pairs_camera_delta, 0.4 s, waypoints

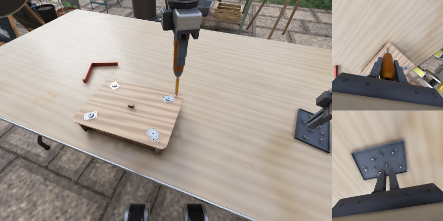R 479 41 486, 0 61 79, -55 66 -51, 10. L 35 -145 402, 0 62 79, 17 78 -61, 30. Base. Head 0 52. Camera 447, 0 -62 -79

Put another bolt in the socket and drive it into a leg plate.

R: position x=+0 y=+0 z=+0 grip=+1 | L: position x=+0 y=+0 z=-1 rotation rx=-0.2 ry=-0.2 rz=-0.1 grip=-30 | base forward=+0 left=+0 turn_left=+0.0 | head pan=-0.1 tilt=+0.0
